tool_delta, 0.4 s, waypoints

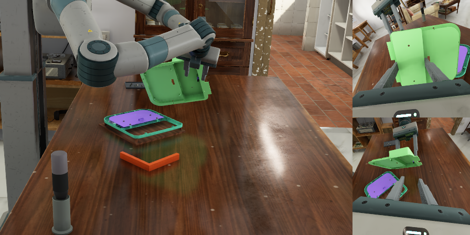R 82 423 1651, 1 66 75, 97 17 -16, 46. L 68 476 1819, -2 47 -88, -96 22 14, 84. Base. Camera 654, 1 33 94, 100 -4 0

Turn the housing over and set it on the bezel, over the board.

R436475433477434521500 L513564563473444532492 B500500500
